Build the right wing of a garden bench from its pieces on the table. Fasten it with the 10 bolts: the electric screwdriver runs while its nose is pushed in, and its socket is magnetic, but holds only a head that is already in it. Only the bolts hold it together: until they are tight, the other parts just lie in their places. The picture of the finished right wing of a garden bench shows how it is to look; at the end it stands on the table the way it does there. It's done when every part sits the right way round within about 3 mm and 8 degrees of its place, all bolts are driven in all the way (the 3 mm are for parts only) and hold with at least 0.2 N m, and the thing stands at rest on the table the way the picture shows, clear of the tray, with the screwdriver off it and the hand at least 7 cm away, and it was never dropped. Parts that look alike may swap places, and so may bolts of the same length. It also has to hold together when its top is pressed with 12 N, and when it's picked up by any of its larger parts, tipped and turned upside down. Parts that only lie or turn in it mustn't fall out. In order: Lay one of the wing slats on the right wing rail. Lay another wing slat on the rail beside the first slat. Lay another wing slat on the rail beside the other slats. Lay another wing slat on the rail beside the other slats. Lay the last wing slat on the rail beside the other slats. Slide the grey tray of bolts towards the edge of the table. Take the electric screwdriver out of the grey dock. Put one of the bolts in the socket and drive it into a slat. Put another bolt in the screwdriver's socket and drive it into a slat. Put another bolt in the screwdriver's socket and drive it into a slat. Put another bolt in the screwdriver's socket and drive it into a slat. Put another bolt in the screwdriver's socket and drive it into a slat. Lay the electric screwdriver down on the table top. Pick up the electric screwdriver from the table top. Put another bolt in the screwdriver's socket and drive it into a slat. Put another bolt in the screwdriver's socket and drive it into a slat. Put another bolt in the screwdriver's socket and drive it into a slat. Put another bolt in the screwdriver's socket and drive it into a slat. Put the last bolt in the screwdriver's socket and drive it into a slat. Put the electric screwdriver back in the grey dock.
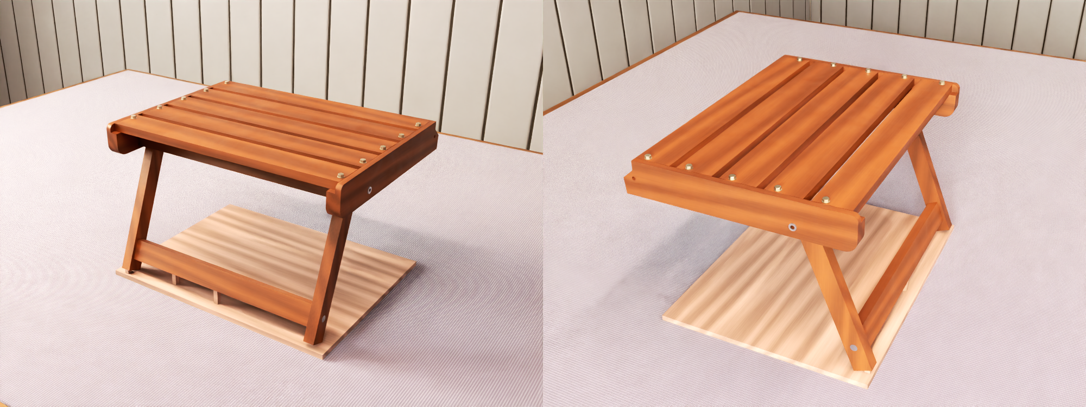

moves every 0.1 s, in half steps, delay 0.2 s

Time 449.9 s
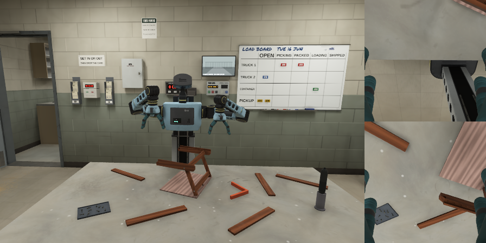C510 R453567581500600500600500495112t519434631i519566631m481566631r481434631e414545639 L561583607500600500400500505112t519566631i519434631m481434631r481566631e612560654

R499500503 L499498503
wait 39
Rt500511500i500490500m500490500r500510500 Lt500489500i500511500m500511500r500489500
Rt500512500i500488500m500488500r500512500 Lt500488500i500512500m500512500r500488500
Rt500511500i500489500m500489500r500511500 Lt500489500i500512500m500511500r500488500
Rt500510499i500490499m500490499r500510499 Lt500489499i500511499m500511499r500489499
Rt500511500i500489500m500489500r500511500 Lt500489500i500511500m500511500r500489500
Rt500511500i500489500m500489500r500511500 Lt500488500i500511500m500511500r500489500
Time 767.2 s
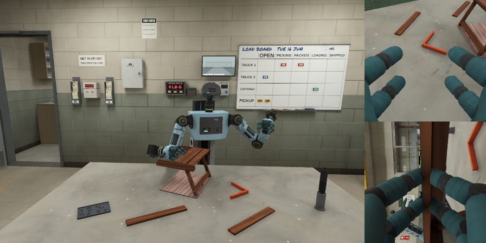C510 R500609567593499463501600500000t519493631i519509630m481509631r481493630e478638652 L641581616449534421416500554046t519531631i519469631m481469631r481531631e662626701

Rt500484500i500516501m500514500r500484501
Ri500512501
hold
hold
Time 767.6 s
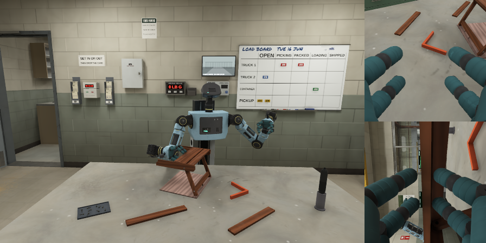C510 R500609567593499464501600500022t519481631i519519631m481518631r481483631e478638652 L641581616449534421416500554046t519531631i519469631m481469631r481531631e662626701

hold
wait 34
R497500503
R493500505
R486498508
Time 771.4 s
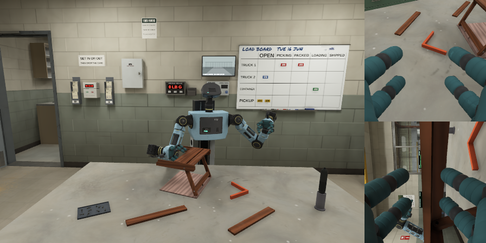C510 R500609567593499464501600500031t519476631i519524631m481524631r481476631e478638652 L641581616449534421416500554046t519531631i519469631m481469631r481531631e662626701

R479498511
R469498513
R463498515t500498500i500502500m500502500r500498500
R458494518
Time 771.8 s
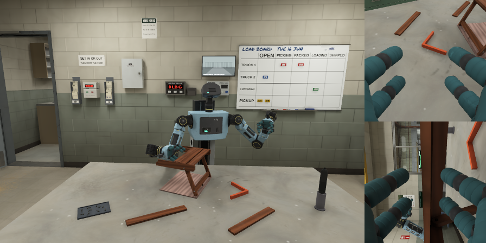C510 R497609568593499463501600500031t519476631i519524631m481524631r481476631e476638653 L641581616449534421416500554046t519531631i519469631m481469631r481531631e662626701

R456486520t500496500i500504500m500503500r500496500
R454474519496502502500t500496500i500504500m500504500r500496500
R451464518495506504500i500504500r500496500e481490495
R453460511490510508500t500496500i500504500m500504500r500496500
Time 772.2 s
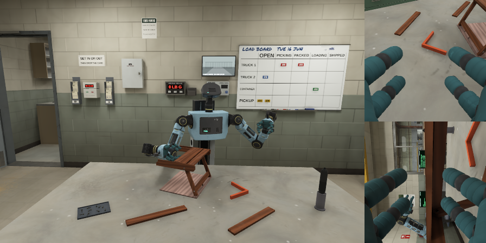C510 R490607571593499463500600499038t519473631i519527631m481527631r481473631e473637654 L641581616449534421416500554046t519531631i519469631m481469631r481531631e662626701

R455460501486516512500
R460468493479522517500
R463476485476526521500
R466480482475528523500
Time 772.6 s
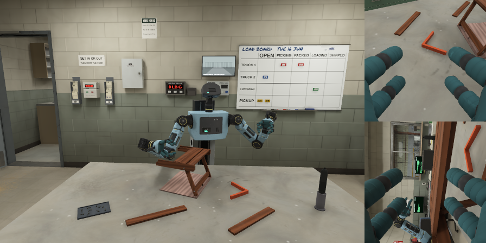C510 R482601572589503455493599492045t519469631i519530631m481530631r481470631e470635653 L641581616449534421416500554046t519531631i519469631m481469631r481531631e662626701

R468482481475530523500
R470484480474530526500
R470484480475530528500
R467484479477530529500
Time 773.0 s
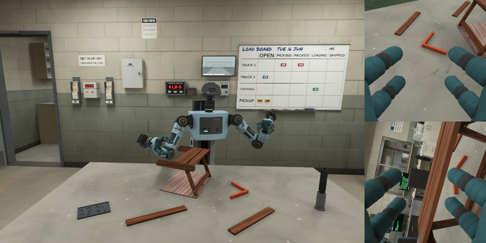C510 R476598568580507440477595480046t519469631i519531631m481531631r481469631e469635654 L641581616449534421416500554046t519531631i519469631m481469631r481531631e662626701

R467484479479530528500
R467484479480528530500
R467484479481528532500
R467484479481528532500
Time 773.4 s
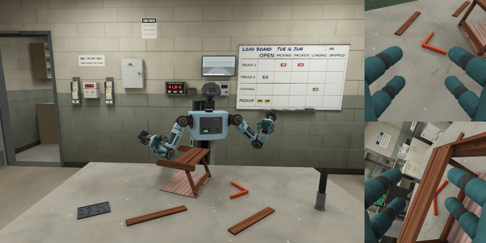C510 R470595563567511426457586474046t519469631i519531631m481531631r481469631e468635655 L641581616449534421416500554046t519531631i519469631m481469631r481531631e662626701

R469484478482528534500
R469484478484528535500
R469484478485528537500
R470484480487526536500
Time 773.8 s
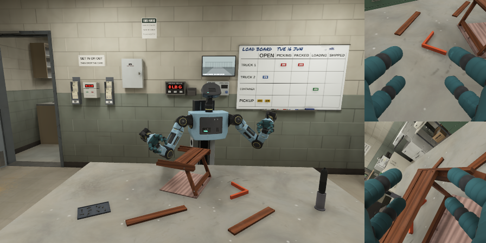C510 R465593559551515415437573474046t519469631i519531631m481531631r481469631e466635656 L641581616450534421416500554046t519531631i519469631m481469631r481531631e662626701

R470484480489526535500
R470484480489526537500
R469484478492526538500
R471484477492526538500
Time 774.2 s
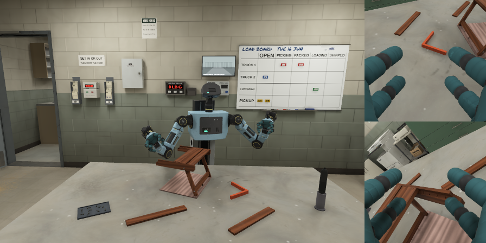C510 R460590556536517408421558480046t519469631i519531631m481531631r481469631e465634656 L641581616450534421416500554046t519531631i519469631m481469631r481531631e662626701

R469484478494526537500
R469486478496526538500
R469484478499526539500
R471484477499526539500
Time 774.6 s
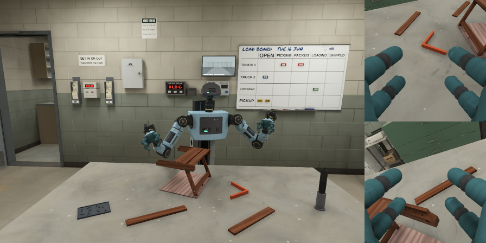C510 R454588551516520403407535492046t519469631i519531631m481531631r481469631e461631655 L641581616450534421416500554046t519531631i519469631m481469631r481531631e662626701

R471484477501524539500
R474488480500522537500
R475488482500520532500
R482490488499516524500
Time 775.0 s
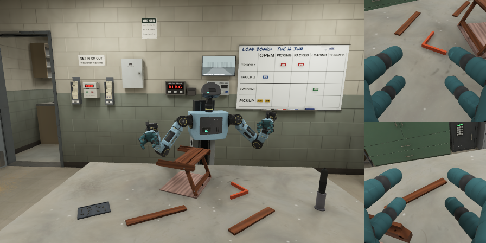C510 R449585546497522402401513506046t519469631i519531631m481531631r481469631e459628653 L641581616450534421416500554046t519531631i519469631m481469631r481531631e662626701

R488492492501512517500
R494496496
hold
hold
